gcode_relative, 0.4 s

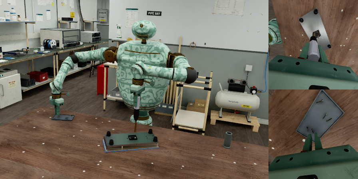R 315 -554 799, 0 0 -100, 38 93 0, 10. L 430 78 1014, 0 0 -100, 99 -15 0, 29. Base. Camera 1757 454 1515, -92 -27 -29, -30 95 5

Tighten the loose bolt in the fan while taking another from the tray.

T2 G91 G1 X-0.6 Y0.9 Z-2.9 A0.0 B0.0 C0.0 S19.2
